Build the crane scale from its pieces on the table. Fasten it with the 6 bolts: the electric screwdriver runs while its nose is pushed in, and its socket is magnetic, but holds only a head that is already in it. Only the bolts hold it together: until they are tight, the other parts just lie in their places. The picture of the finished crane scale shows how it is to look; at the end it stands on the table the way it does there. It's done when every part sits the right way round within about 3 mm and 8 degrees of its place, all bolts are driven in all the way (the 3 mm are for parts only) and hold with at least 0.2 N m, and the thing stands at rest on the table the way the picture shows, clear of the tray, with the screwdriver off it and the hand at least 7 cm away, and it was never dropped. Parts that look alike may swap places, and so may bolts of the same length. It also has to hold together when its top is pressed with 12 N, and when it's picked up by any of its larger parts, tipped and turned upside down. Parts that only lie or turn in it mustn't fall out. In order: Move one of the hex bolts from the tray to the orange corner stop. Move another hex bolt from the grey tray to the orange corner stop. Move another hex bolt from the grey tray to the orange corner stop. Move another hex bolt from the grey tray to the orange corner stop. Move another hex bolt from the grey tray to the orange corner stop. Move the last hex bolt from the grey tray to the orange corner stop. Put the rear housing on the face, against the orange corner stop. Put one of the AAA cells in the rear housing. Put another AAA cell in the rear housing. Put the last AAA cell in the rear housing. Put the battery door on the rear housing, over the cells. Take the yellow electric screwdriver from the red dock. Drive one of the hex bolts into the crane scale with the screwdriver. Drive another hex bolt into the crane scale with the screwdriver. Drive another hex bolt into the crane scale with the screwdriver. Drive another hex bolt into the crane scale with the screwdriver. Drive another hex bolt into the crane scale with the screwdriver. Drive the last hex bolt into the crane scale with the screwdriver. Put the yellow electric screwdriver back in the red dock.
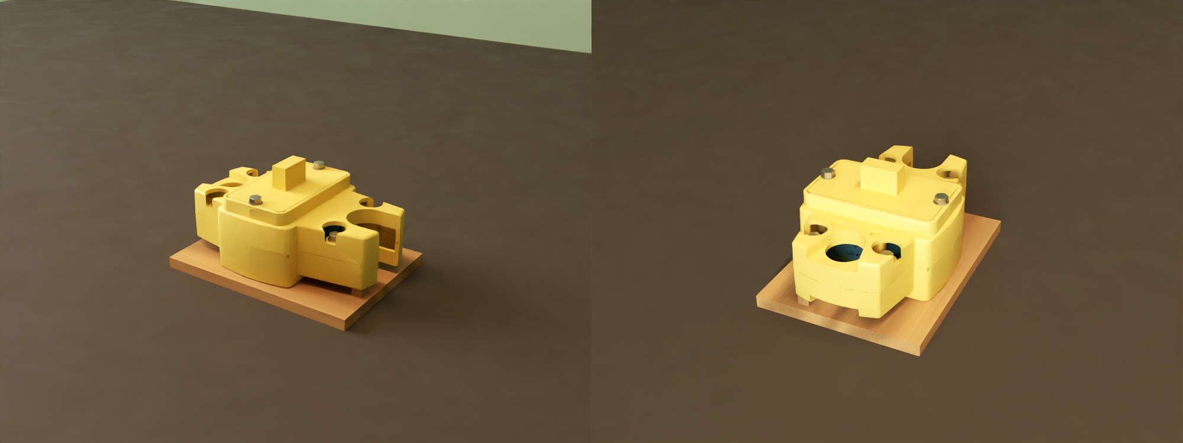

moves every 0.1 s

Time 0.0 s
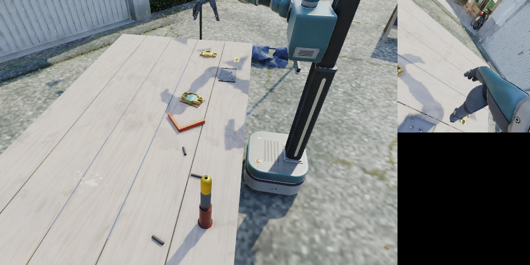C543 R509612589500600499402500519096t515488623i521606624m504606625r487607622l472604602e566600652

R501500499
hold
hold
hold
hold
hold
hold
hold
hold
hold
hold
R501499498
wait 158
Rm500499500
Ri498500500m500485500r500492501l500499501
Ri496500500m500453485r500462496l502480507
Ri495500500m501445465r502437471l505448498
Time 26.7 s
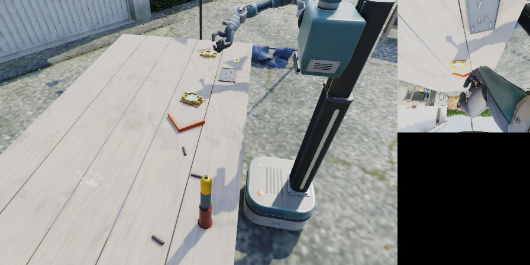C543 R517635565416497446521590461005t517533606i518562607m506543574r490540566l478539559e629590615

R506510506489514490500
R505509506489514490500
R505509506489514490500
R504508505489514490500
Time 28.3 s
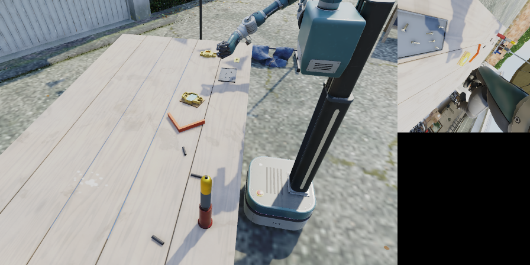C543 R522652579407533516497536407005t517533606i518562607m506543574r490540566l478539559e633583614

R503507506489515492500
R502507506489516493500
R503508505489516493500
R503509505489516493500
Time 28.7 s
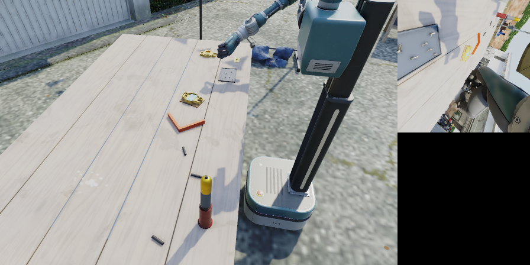C543 R524656582416546529480523405005t517533606i518562608m506543574r490540566l478539559e633583614

R503509506489516493500
R502509506490516493500
R502508507490516494500
R502507507490516494500
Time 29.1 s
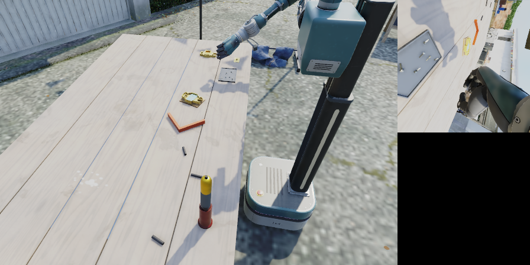C543 R526661586429559538461512409005t517533606i518562607m506543574r490540566l478539559e632584614

R502506507489517494500
R502508507489517494500
R501508507490517494500
R500508507491516494500
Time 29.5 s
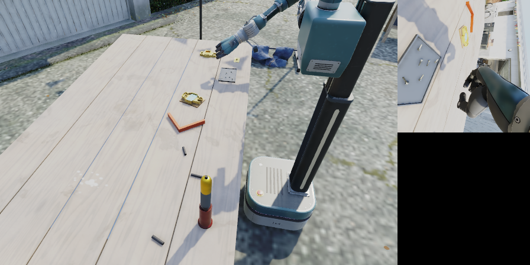C543 R527665589444570544441502419005t517533606i518562607m506543574r490540566l478539559e632586615

R501509506490516494500
R502509507490517495500
R502509508490517495500
R502509509491517495500
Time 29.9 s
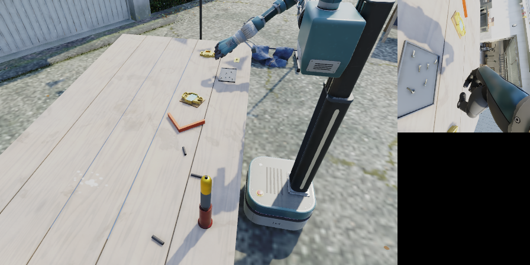C543 R528669593460580544424497435005t517533606i518562607m506543574r490540566l478539559e631589615

R503509509491517494500
R502509508491518495500
R501508506491517495500
R501505504494511497500
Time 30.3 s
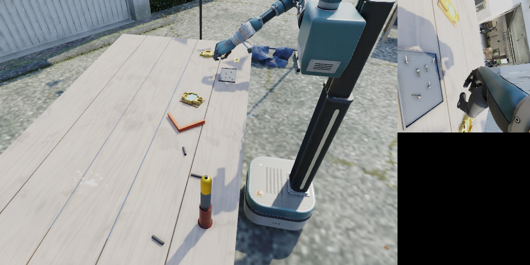C543 R529673596476588541410496456005t517533606i518562607m506543574r490540566l478539559e629592615

R501502501
R501500499500501500500
hold
hold
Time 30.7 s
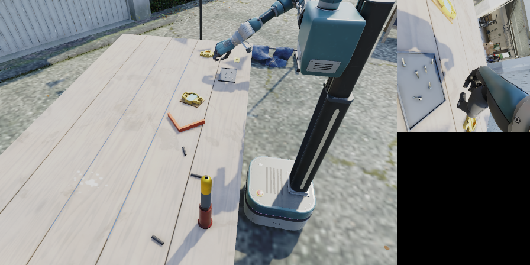C543 R529674597479589540408496460005t517533606i518562607m506543574r490540566l478539559e629593615

R501501501498503499500
R502505505495510497500
R502509508493515496500
R502511508492516495500
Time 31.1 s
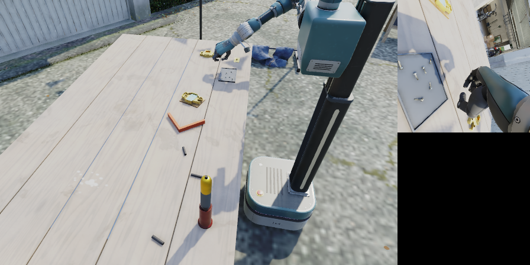C543 R530676599487592536404498471005t517533606i518562607m506543574r490540566l478539559e629595615

R501513507493513496500
R500514504496508497500
R501515502498504499500
R501512500
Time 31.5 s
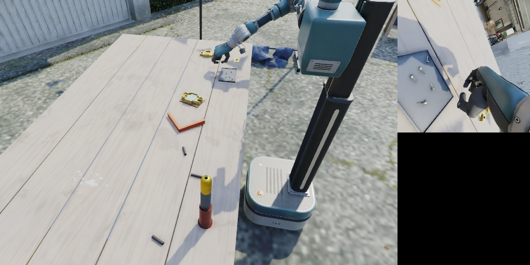C543 R530682601495595531401500484005t517533606i518562607m506543574r490540566l478539559e627599614

R501508500500501500500
hold
hold
R501499499
hold
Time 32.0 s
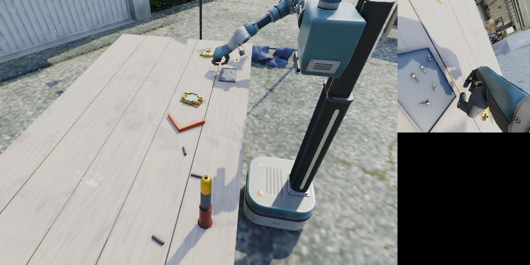C543 R531684601495595531401500484005t517533606i518562607m506543574r490540566l478539559e627601614

hold
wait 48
R502499497500501500500
R503499494498503500500
R505498491495506500500
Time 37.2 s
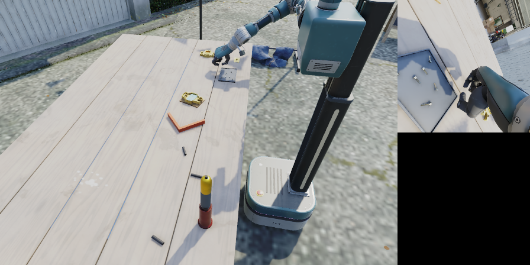C543 R531684600496596529401500487005t517533606i518562607m506543574r490540566l478539559e627601614

R507497488493509499500
R510497485491512499500
R511497483490514500500
R512497482489515501500
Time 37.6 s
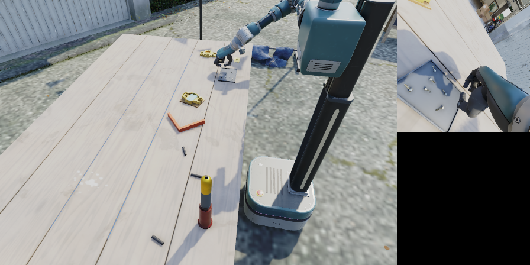C543 R535683594500599517400500504005t517533606i518562608m506543574r490540566l478539559e628599614

R512497481489515501500
R512498481489515501500
R512499481489515502500
R513499481489514503500
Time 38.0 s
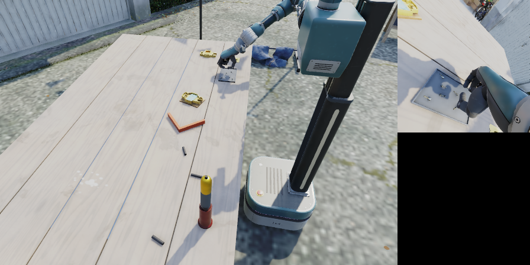C543 R540683586500600501403499525005t517533606i518562607m506543574r490540566l478539559e629597614

R514498482489514503500
R513499484491513503500
R511503487492510502500
R507505492495507502500
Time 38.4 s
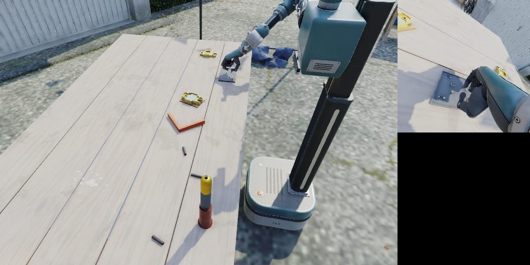C543 R544683580495599489408500540005t517533606i518562607m506543574r490540566l478539559e630595615

R504505496
hold
R500501498500500500500
R500500499
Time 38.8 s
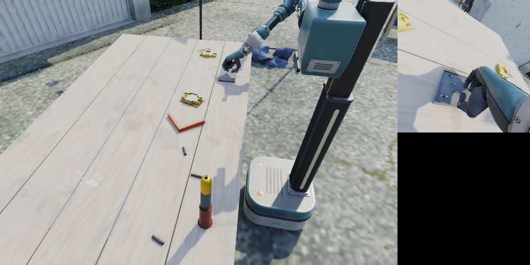C543 R544684579494599488409500542005t517533606i518562607m506543574r490540566l478539559e630596614

hold
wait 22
R500501498
R500503497
R500504497
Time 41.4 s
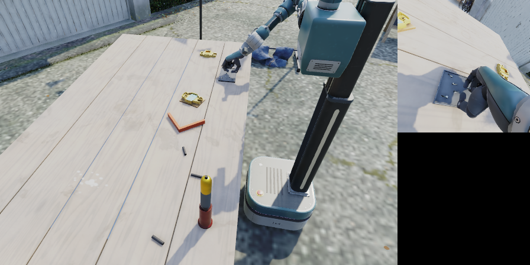C543 R544685579494599488409499542005t517533606i518562607m506543574r490540566l478539559e630597614

R499504497
R499504497
R499504497
R500505497
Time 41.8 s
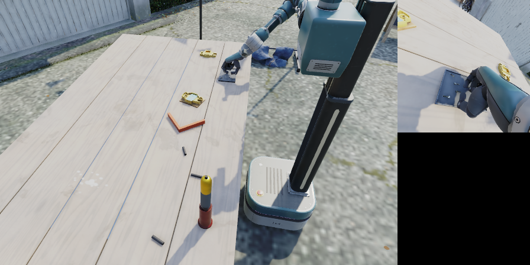C543 R544687578494599488409500542005t517533606i518562607m506543574r490540566l478539559e630599614

R499505496500501500500e502509498
R499504497
R499504498
R500504499
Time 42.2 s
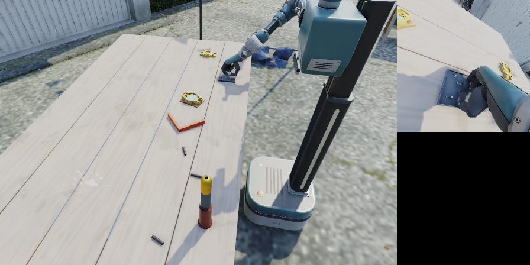C543 R543689577494599488410500543005t517533606i518562607m506543574r490540566l478539559e630603613

R501505499
R501505499
R501505499
hold
